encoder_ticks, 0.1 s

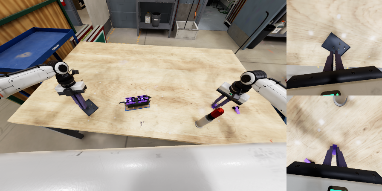R joints 22 62 -28 83 65 -84 60, 424 -494 20, 0 0 -100, 80 60 0, 15. L joints 70 53 -88 77 90 -87 -151, 436 366 43, -27 -3 -96, 10 -100 0, 8. Torso joints 387. Base. Head -2 56. Camera 141 -3 583, 56 -2 -83, -4 -100 0
2302,2755,1731,2998,2784,1090,2731,15,2841,2655,1043,2928,3067,1061,332,8,387,0,0,2048,2024,2686

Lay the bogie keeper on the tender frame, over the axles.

2303,2760,1734,3004,2788,1084,2734,11,2841,2655,1043,2928,3067,1061,332,9,387,0,0,2048,2024,2686
